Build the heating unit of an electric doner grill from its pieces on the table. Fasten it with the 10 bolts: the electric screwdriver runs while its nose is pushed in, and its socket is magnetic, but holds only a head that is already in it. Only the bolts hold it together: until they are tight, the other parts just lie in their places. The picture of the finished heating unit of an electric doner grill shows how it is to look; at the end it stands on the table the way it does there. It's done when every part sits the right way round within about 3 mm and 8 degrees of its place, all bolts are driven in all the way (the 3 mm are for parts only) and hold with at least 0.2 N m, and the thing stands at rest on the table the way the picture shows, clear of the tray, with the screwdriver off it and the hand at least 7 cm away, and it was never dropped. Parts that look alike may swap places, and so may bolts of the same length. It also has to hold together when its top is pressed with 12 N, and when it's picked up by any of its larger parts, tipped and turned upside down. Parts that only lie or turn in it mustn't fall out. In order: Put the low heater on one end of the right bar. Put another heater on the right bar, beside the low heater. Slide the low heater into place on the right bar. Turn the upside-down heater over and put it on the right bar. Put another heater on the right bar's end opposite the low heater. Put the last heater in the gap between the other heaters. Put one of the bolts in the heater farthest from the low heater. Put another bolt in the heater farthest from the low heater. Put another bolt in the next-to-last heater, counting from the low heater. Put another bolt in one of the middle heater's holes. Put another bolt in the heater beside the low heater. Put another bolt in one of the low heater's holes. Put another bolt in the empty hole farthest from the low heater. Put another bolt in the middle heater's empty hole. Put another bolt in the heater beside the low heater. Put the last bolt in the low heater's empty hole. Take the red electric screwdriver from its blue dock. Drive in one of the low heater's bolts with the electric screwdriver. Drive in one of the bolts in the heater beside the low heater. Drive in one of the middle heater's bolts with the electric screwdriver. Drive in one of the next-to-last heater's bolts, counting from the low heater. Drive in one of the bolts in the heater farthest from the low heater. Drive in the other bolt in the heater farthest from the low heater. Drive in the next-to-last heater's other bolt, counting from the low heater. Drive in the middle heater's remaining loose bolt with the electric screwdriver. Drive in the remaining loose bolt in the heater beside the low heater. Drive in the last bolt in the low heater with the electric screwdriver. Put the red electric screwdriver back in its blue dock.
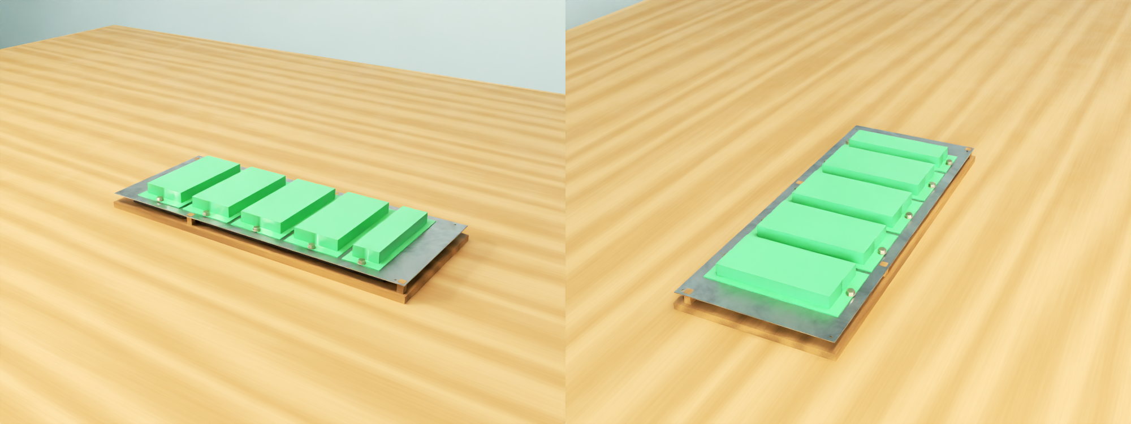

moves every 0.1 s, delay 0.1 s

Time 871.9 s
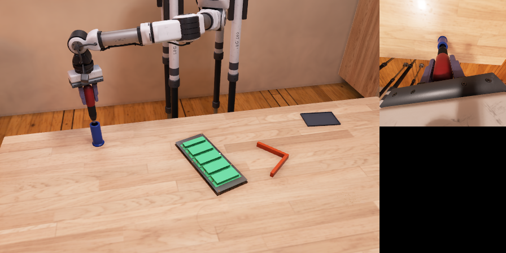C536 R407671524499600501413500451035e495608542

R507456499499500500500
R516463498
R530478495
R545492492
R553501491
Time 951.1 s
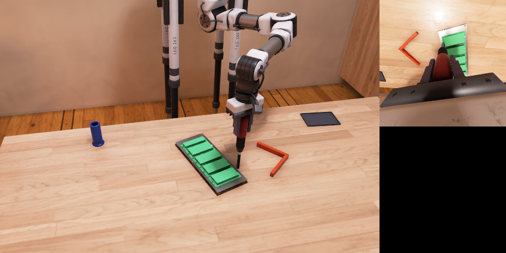C536 R541676479500600500412500452035e584616559

R500505500
R499503500
R499502499
R499502499
hold
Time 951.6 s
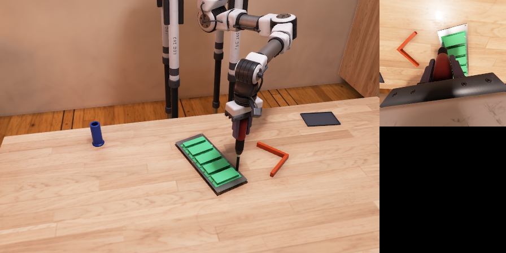C536 R541678479500600501413500452035e583617558

hold
R499499500
hold
hold
R500500500
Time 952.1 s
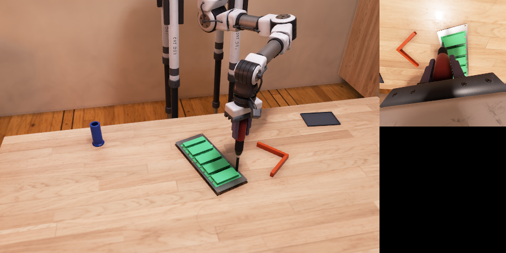C536 R541679479500600501413500452035e583617558

R501500500
hold
R501501500
R500502500
R500503500
hold
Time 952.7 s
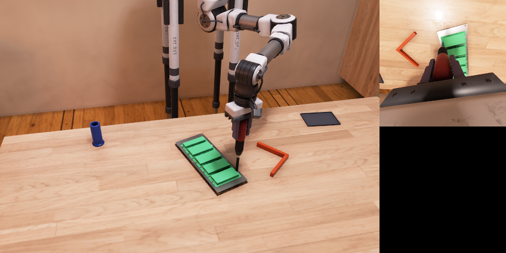C536 R541679479499600501413500452035e583617558

R500505500
R500506500
hold
R501505500
hold
